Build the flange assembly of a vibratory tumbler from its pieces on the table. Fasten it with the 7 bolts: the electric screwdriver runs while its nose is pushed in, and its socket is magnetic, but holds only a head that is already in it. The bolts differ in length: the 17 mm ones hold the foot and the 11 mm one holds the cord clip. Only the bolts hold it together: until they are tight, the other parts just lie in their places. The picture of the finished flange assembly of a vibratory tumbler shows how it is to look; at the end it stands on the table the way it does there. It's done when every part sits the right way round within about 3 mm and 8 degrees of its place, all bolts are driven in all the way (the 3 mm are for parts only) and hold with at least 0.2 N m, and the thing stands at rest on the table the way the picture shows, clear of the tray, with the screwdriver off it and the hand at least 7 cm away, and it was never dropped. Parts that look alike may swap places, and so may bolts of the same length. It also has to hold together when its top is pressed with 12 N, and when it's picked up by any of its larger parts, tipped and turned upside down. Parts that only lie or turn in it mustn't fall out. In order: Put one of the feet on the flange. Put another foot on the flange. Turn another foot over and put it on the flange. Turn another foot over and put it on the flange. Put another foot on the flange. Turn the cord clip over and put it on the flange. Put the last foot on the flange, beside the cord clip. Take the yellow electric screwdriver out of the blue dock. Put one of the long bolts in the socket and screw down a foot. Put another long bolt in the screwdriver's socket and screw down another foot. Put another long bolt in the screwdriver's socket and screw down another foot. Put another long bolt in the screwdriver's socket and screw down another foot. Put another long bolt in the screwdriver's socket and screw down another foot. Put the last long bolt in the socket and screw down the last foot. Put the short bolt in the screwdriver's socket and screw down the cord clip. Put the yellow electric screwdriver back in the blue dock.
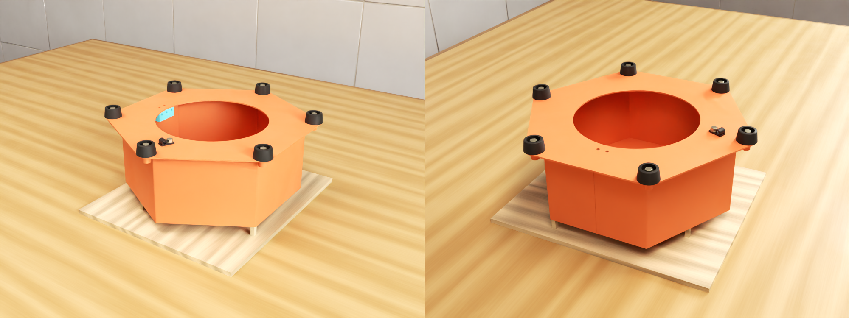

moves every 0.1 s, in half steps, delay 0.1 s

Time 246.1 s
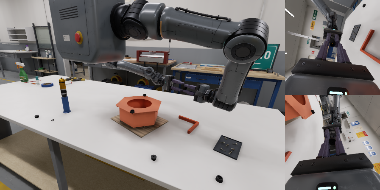C520 R571565457442499581506400503022e575499362 L562561462557501418490599495032e448533525

L513500485e516494490
L512502486
L509500492
L506500494
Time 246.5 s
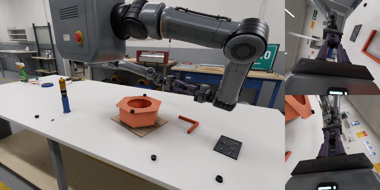C520 R571565457442499581506400503022e575499362 L565561460557501418491599495032e451533523

L504500496
hold
hold
L500500500500500500480
hold
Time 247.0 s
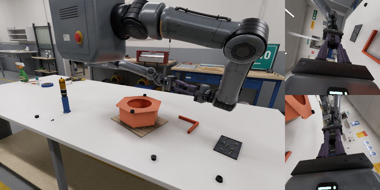C520 R571565457442499581506400503022e575499362 L566561459557501418490599495032e452533522

hold
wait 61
R500500500500500500514
R500500500500500500509
hold
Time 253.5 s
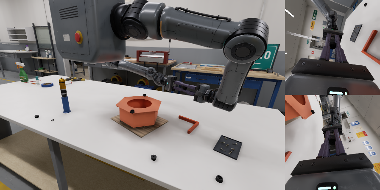C520 R571565457442499581506400503022e575499362 L566561459557501418490599495021e452533522

hold
hold
hold
hold
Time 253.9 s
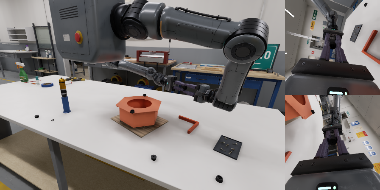C520 R571565457442499581506400503031e575499362 L566561459557501418490599495021e452533522

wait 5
R506500494
R516502479
R522504474493500493500 L497500503
R517506481484500480500 L490502510503500500500
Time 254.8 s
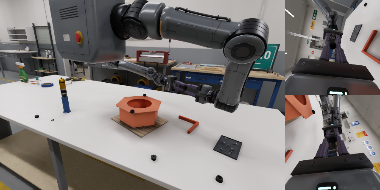C520 R573565454442500581505400504031e575500361 L566561459557501418490599495021e452533522

R512508489478500471500 L485504517504500502500
R506512492475498468500 L480506522508500503500
R503514492471496464500 L463514527521502505500
R502514493466494461500 L447524534532502508500
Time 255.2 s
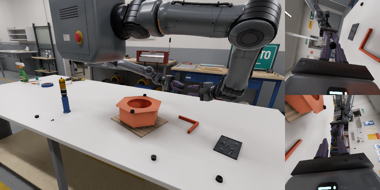C520 R576566451444526579484403520031e572490354 L562562463557507418489599501021e449532525

R503514494461492457500 L438528542539504509500e462454564
R504514493456490451500 L428536549548506512500
R504514490452488446500 L421538559553508515500e464424564
R506514486448484445500 L412532564556512516500
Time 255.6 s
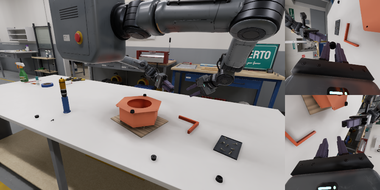C520 R577566450456565562451425544031e570485350 L547569472553538424481592533021e440523539

R509512486446482446500 L406524570559514518500
R509508489447482451500e541504572 L405516571558516520500e481406541
R509506489450484456500 L406512573556518521500
R510504490457486464500 L408508571556520524500
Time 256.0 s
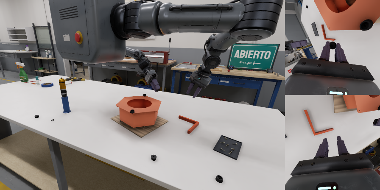C520 R578566449482595526423470556031e576486359 L526574487539573444477567571021e433504550

R506504492465488472500 L408508568555522525500e510414507
R503502494474492481500 L406512567553522527500
R502502496483496488500 L411522566547522527500
R500502497492498494500 L425544558540520525500e529472489
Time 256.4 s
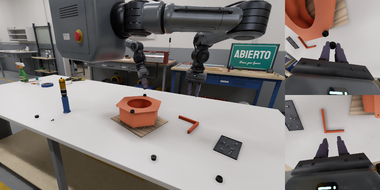C520 R579566448500600503415499553031e582485375 L506577502517595474481529594021e433486553

Re503496509 L441562545532516522500
L457562533524510516500
L470550523515508510500
L477540514511506509500
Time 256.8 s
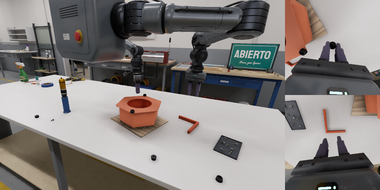C520 R579566448502600501415501552031e583484378 L494590512501600495489505599021e438483551

L486522508507504504500
L494510503
hold
hold
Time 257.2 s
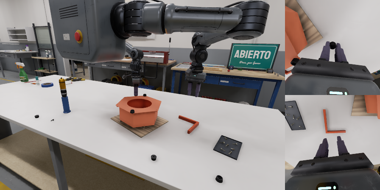C520 R579566448502600501415501552031e583485378 L491594514498600499492501600021e440486550

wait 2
R500496500 L500496500
R500488500e500488500 L500488500
R500480500e500478500 L500480500
R500472500e500468500 L503472500e504468499
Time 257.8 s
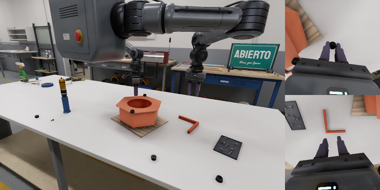C520 R578565448502600501415501552031e583484378 L491593513498600499491501600021e440485550

R500464500e500462500 L500464500
R500454500e500454500 L500454500e501454499
R500446500e500446500 L500446500e501448499
R501442501e500440500 L500440500e501442499
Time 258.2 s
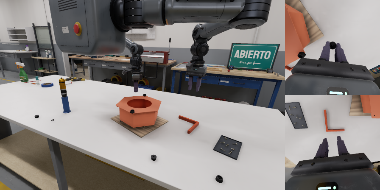C520 R578557448502600501415501552031e583475377 L491585513498600499491501600021e441476550

R501436501e501436501 L500436500e501436499
R499432501e500432500 L500432500e501432499
R500430500e500428500 L500430500e501430499
R500428500e501426501 L500428500e501430499
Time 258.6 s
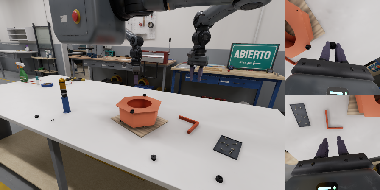C520 R579542448502600501415501553031e583461377 L491570513498600499491501600021e441462550

R500426500e501426501 L500426500e501428499
R500428500e501428501 L500428500e503428500
R500430500e503430503 L500430500e503430500
R500434500e504432502 L500434500e504434502
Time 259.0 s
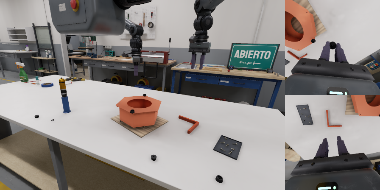C520 R579526448502600501415501552031e582445377 L491554513498600499491501600021e440446549

R500438500e506436503 L500438500e504438502
R499442499e507442502 L500444500e506444503
R500450500e508448503 L499450501e504450504
R500458500e508456503 L499456501e506458506
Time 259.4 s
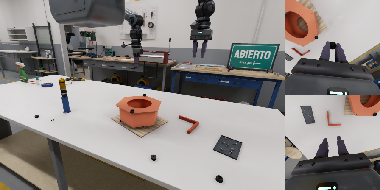C520 R578512448502600501415501553031e582431377 L491540513498600499492501600021e440432549

R500464500e510464502 L500464500e506466506
R501474499e508472500 L500474500e507474504
R501484499e507482502 L500484500
R500492500 L500492500
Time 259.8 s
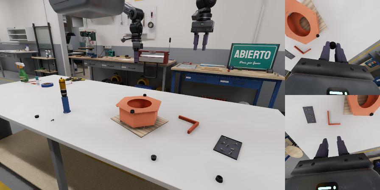C520 R579504448502600500415501552031e582423377 L491532513498600499491501600021e440424549

hold
R499500499
hold
hold
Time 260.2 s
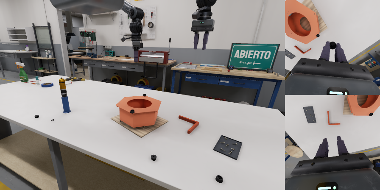C520 R578503448502600501415501552031e582422377 L491531513498600499491501600021e441422549

hold
B497500500
B488497500
B473494500
B459491500
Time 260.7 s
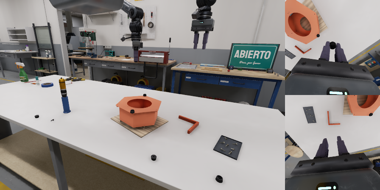C520 R578503447502600501415501552031e581422376 L491531513498600499491501600021e440422547

B450490499
B447489499
B449489500
B458491500
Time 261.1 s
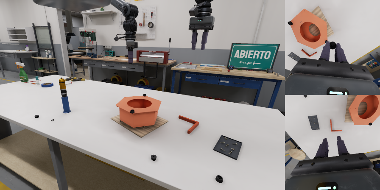C520 R569503427502600500415501553031e572422356 L481531493498600499492501600021e431422529

B471494500
B486497500
hold
hold
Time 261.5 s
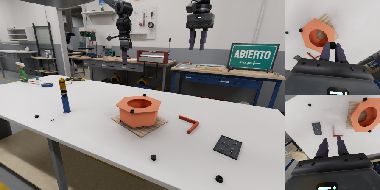C520 R562503414502600501415501553031e566422343 L475531479498600499492501600021e425422516

hold
hold
hold
hold
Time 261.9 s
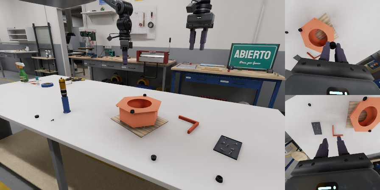C520 R563503415502600501415501553031e566422344 L475531480498600499492501600021e425422516

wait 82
R500500500500500500507
R496510496500502500500 L500514500500494500500
R488526490500506500500 L499532501500484500500
R475548480500510500500 L499556501500472500500
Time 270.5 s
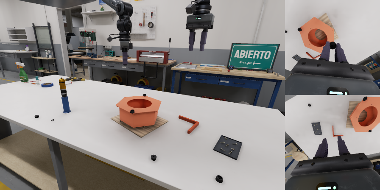C520 R562505414502600501416501554038e566422344 L475533480498600499488501599021e425423516

R467568471500516500500 L500580500500460500500
R464580465500518500500 L503596500500452500500e503590494
R464586465500518500500 L503604500501450499500
R463588467500520500500 L501604501501452499500
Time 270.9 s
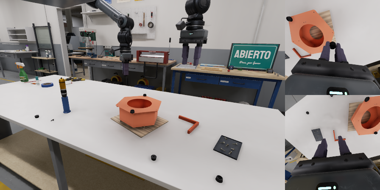C520 R555520407502600500423501563038e566427342 L476551480498600498458501591021e426438515

R460590464501520501500e496542490 L501598504501458499500e492596483
R458586465503520500500 L501584504500466500500
R457584464501520499500e496544493 L499570501500474500500
R458584465500518500500 L501548501501484499500
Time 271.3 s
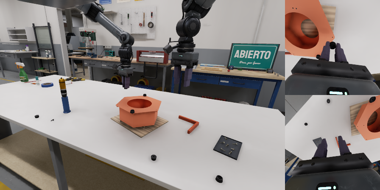C520 R546540399502600500433501575038e566435340 L477572480498600498433501574021e425457512

R460588464500518500500e494546500 L500534500
R461586465500520500500 L501518499
R463584464501520501500 L500508500500500500500
R461584465503520500500e490548501
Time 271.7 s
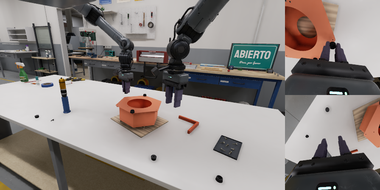C520 R538557392502600499444502583038e565445342 L478578480499600498429500571021e426463509

R460584461500520500500
R458584462500518500500
R461582465501518499500e482556501
R461580465501518501500
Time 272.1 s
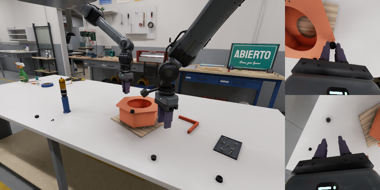C520 R528578382502600499458502591038e563456344 L478579480499600498429500571021e426463509

R463578467501518501500
R471568475501514499500
R478558480500510500500
R488544490500506500500e482532501
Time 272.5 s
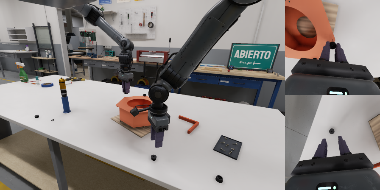C520 R520595375502600499469501595038e558468345 L477579480499600498429500571021e426463509

R496530498
R499516499
hold
hold
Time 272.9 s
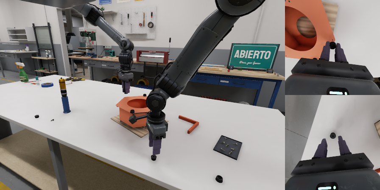C520 R519601374502600499471501596038e555474346 L477579480499600498429500571021e426463509

hold
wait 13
R500510500 L499506499e490514498
R500524503 L496518496e483530494
R497532503 L492526494
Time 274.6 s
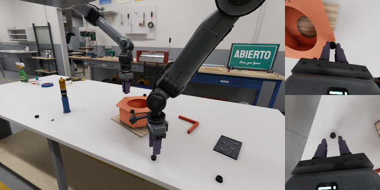C520 R519601374502600499471501596038e555474347 L478579480499600498429500571021e425464509

R497534500 L494526494
R500528500 L500518497
R501518501 L501510499
R500512503 L501508501
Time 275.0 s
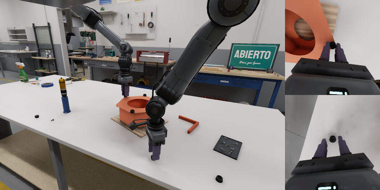C520 R519608375502600499471501596038e553479349 L477584479499600498429500571021e424469507

R500512500 L500508500
R500510500
R500504500
hold
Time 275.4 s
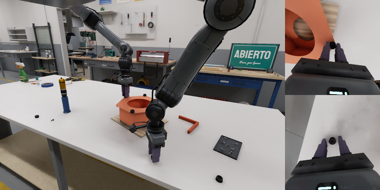C520 R519611375502600499471501596038e551481350 L477585479499600498429500571021e424470506

R499500499500500500476
hold
hold
hold
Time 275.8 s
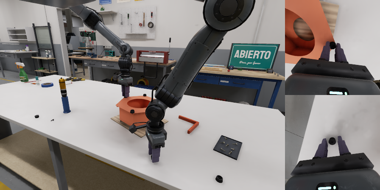C520 R519611375502600499471501596028e551481350 L477585479499600498429500571021e424470506

hold
hold
L499502499500500500514
R500500500500500500490 L499502499500500500510
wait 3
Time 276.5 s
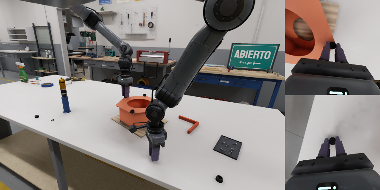C520 R519611375502600499471501596022e551481350 L477585479499600499429500571025e424470506

L501500501
hold
hold
hold
